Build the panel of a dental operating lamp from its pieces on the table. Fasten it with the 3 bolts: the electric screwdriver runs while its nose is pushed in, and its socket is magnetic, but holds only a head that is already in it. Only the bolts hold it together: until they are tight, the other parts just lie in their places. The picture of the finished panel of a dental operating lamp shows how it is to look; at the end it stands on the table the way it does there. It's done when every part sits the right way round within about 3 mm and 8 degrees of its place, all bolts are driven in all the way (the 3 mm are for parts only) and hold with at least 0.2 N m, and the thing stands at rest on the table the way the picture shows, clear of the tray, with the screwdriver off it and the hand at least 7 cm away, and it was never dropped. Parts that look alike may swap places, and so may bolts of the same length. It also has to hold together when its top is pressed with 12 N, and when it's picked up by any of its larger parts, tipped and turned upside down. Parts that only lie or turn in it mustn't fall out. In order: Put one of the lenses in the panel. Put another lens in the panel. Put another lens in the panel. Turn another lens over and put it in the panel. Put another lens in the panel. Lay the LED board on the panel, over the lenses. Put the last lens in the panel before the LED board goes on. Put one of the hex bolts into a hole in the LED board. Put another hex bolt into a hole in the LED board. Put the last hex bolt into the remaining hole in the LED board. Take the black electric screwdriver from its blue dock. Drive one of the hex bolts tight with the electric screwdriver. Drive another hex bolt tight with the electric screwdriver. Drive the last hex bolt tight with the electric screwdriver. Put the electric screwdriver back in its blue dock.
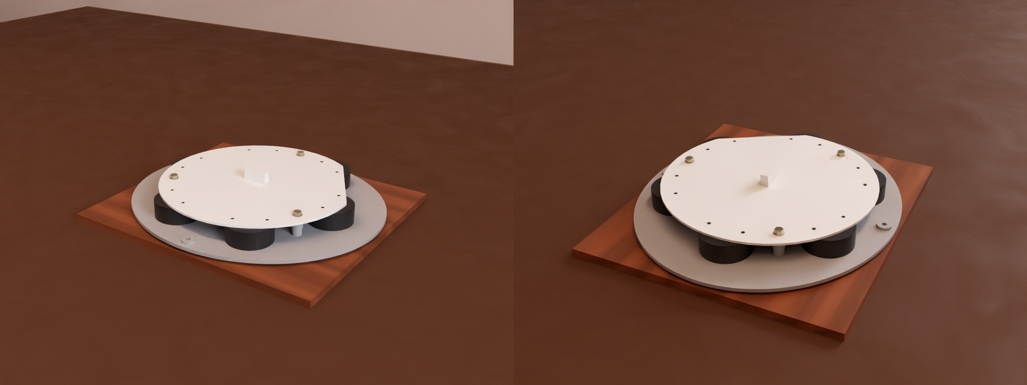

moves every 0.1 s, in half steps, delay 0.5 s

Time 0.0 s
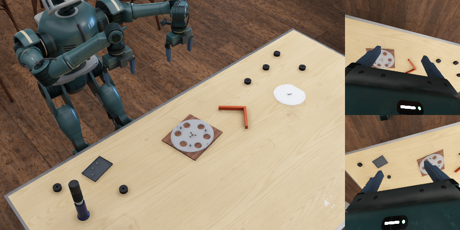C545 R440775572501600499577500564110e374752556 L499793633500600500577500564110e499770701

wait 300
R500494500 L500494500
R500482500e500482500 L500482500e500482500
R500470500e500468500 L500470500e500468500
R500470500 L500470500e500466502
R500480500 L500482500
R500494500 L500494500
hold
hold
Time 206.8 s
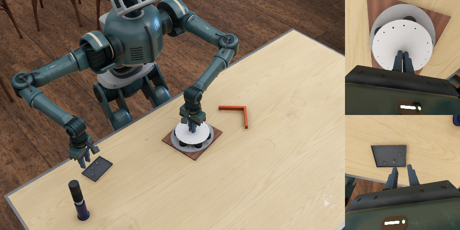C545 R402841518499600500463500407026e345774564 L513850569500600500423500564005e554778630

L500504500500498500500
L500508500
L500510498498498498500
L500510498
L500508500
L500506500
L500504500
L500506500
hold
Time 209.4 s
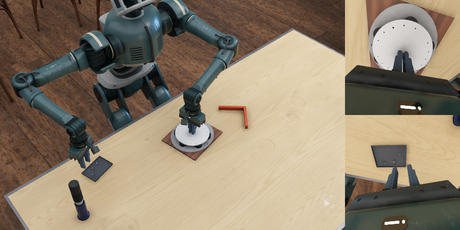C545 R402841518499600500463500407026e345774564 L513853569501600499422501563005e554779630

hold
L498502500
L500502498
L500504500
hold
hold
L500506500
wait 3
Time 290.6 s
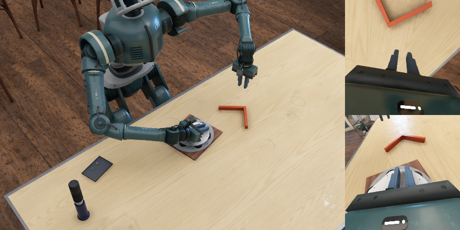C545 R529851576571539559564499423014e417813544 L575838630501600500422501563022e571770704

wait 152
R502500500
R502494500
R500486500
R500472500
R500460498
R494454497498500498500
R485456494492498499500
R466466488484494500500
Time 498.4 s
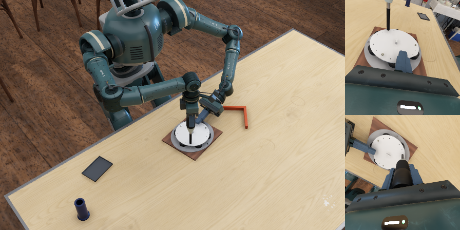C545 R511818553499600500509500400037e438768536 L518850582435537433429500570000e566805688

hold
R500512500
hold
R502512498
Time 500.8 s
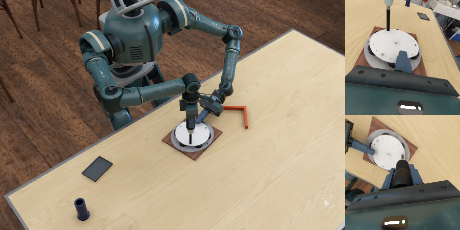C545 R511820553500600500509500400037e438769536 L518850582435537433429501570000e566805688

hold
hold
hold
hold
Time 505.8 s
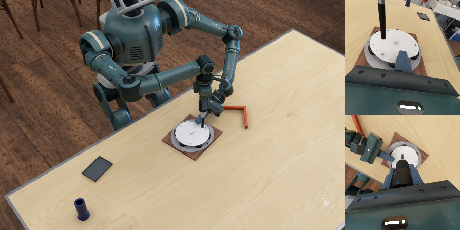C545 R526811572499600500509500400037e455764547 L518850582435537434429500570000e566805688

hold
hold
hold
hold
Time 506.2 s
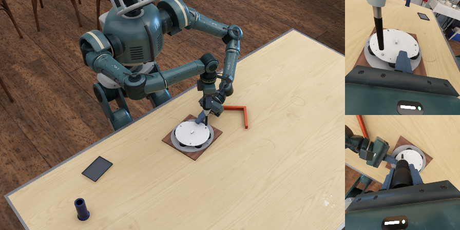C545 R529813576499600500509500400037e459765549 L518850582435537434429500570000e566805688

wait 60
R500500500
R500506500
R500512500
R500516502
R500514502
R500510500
R502504500
R502502500
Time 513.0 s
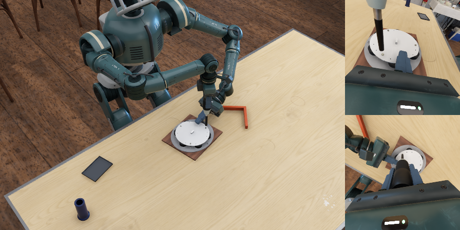C545 R529814576500600500509500400037e459765549 L518850582435537434429500570000e566805688

R500502500
hold
R500500498
R502500500
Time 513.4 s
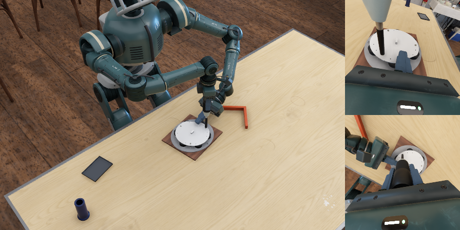C545 R529817576500600500509500400037e459767549 L518850582435537434429500570000e566805688

R502500500502500500500
hold
hold
hold
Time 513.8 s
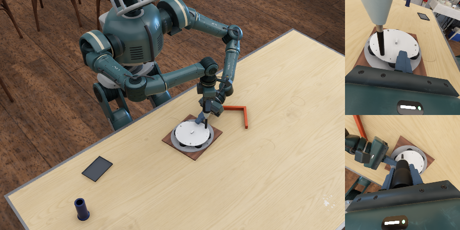C545 R529818576499600499509499400037e459767549 L518850582435537434429500570000e566805688

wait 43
R502502500
R502504500
R500506500
R500508500
R500510498
R500512498
R500512500
R500512500
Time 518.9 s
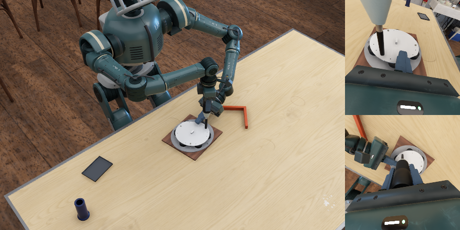C545 R529818576499600499509499400037e459767549 L518850582435537434429500570000e566805688

R502512500
hold
R500512500
hold
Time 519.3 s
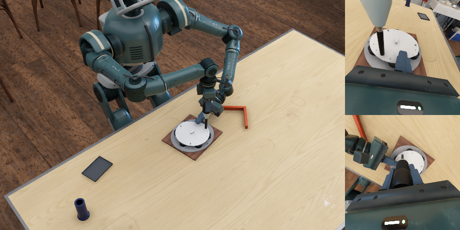C545 R529819576499600500509500400037e459768549 L518850582435537433429500570000e566805688

R500512498
R502512498
hold
hold
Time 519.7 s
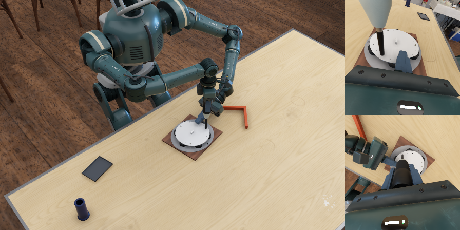C545 R529819576499600499509500400037e459768549 L518850582435537433429501570000e566805688

R500514500
hold
hold
hold
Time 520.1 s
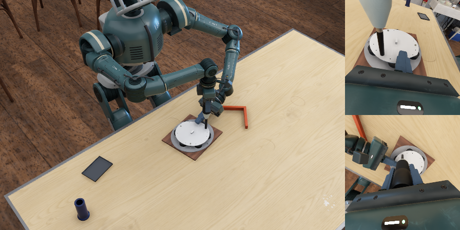C545 R529819576499600500509500400037e459768549 L518850582435537433429501570000e566805688

hold
hold
hold
R502514498
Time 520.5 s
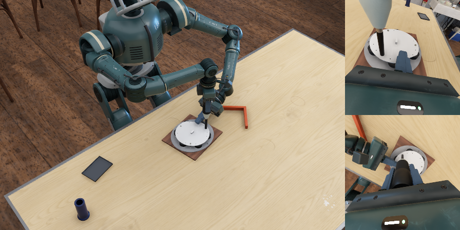C545 R529819576499600499509499400037e459768549 L518850582435537433429501570000e566805688

hold
R500514500
R500514500
hold
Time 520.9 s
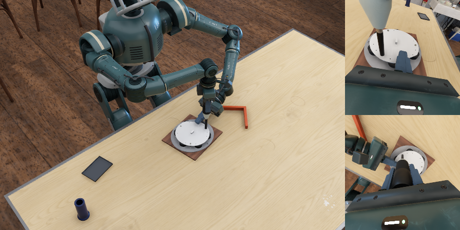C545 R529820576499600499509499400037e459768549 L518850582435537433429501570000e566805688

hold
hold
hold
hold
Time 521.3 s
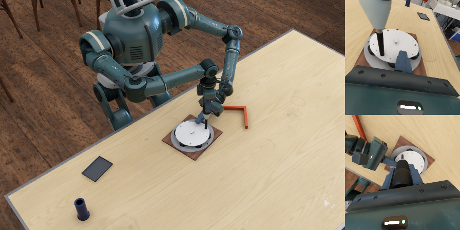C545 R529820576499600500509500400037e459768549 L518850582435537433429501570000e566805688

hold
hold
hold
hold
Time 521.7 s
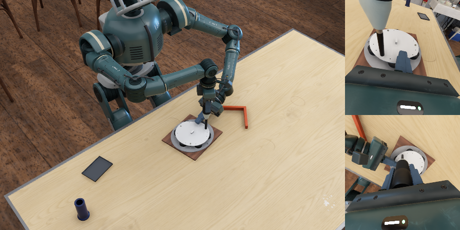C545 R529820576499600499509499400037e459768549 L518850582435537434429500570000e566805688

hold
hold
hold
hold
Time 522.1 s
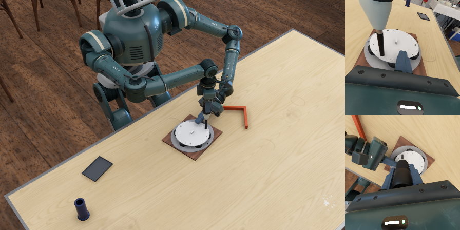C545 R529820576499600499509499400037e459768549 L518850582435537434429500570000e566805688

hold
hold
hold
hold
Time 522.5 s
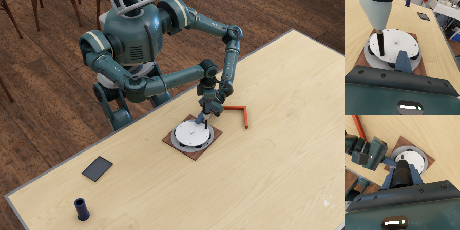C545 R529820576499600500509500400037e459768549 L518850582435537434429500570000e566805688

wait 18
R500506500
R500500500
R502490500
R502478500
R502462500
R500446500
R500442500
R502448500
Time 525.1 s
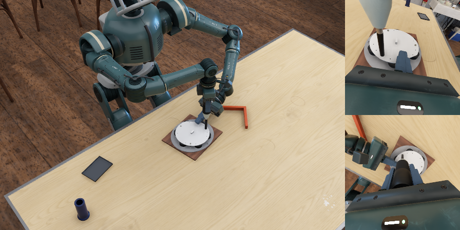C545 R529819576500600499509500400037e459768549 L518850582435537434429500570000e566805688

R502462500
R500478498
hold
hold
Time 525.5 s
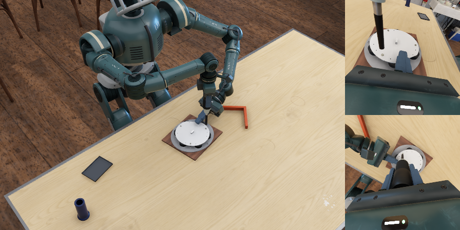C545 R529811576500600500509500400037e459764549 L518850582435537434429500570000e566805688

hold
hold
hold
hold
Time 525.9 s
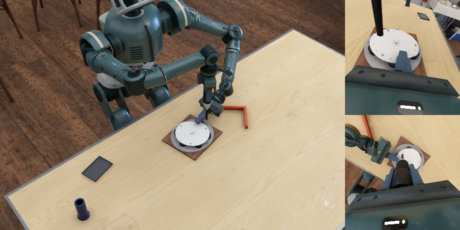C545 R529804576499600500509500400037e459760550 L518850582435537434429500570000e566805688

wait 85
R493498495 L502506502
R484496486 L502500504
R469496471 L500486502
R453494459 L500466502
R438492446 L502454502
R427490439 L504450504502500498500
R423492434 L515458510507500493500
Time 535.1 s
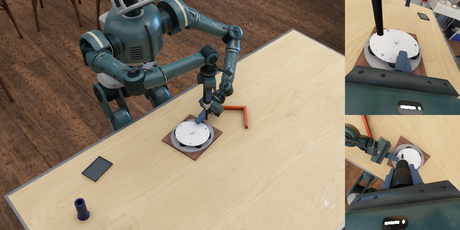C545 R528804575499600500509500400037e459760550 L518850582435537434429500570000e566804688

R423492434 L529470523513500487500
R422492432 L544484536518500480500
R423492434 L553496547524502475500
R422490432 L562502554529502473500
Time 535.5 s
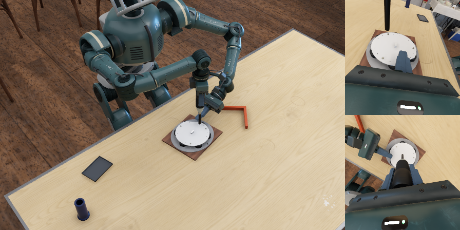C545 R519803567500600500509500400037e448760542 L519844583435538434429500570000e568800689

R424490434 L564504555529500473500
R424490434 L566504555529500473500
R423490434 L568504557529500471500
R421492434e422498502 L568502557529500471500
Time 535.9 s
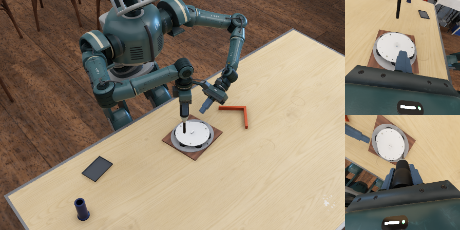C545 R502802552500600500509500400037e430761534 L525838587440550438428501570000e571789693

R423492436 L566502555529500471500e499470512
R423492434 L568500557531500471500
R422492432 L570498557531502471500
R424494434 L569502559531502471500
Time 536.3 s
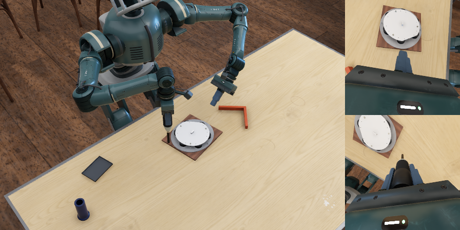C545 R487800539500600500509500400037e412762531 L537838598450570449429501570000e572779699

R424492434 L569500559529500471500
R423492434 L562498556527500473500
R423492436 L555498548526500477500
R423492434 L544498536520500482500
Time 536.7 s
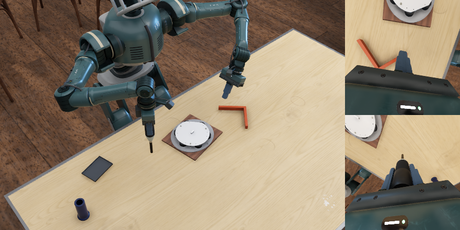C545 R470799525500600500509500400037e395762532 L552838610468588466429501570000e571773703

R422490432 L531500523513502489500
R424490434 L513500513505502493500
R424490434 L505500506502500498500
R423490434
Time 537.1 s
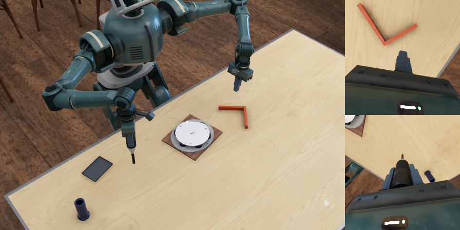C545 R451798508500600500509500400037e384764535 L568838624491599489429501570000e571771704

R423492434
R425492436
R427492435
R438496444
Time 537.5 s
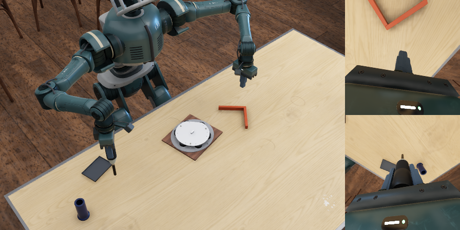C545 R434796494500600500509500400037e377764538 L575838630501600499429501571000e571770704

R453500455
R469504469
R484506484
hold
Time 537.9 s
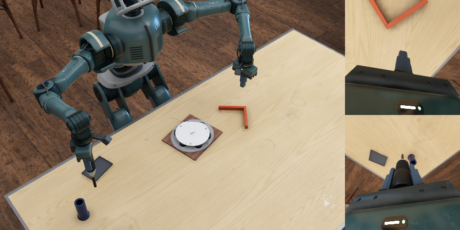C545 R416795479500600501509501400037e377764538 L575838630501600500429501571000e571770704

hold
R502498500
R500498500
hold
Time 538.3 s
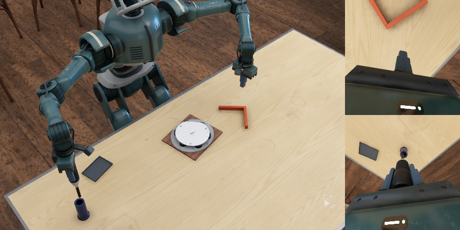C545 R405795469500600500509500400037e381762536 L575838630501600500429501571000e571770704

hold
hold
hold
hold
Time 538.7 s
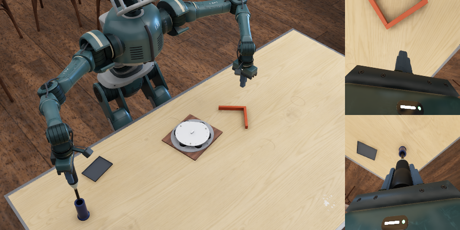C545 R405796468499600500509500400037e381762536 L575838630501600500429501571000e571770704

hold
R500500500
R500506500
R500514502
R500528502
R500538500
R500546500
R500550502
R500552502
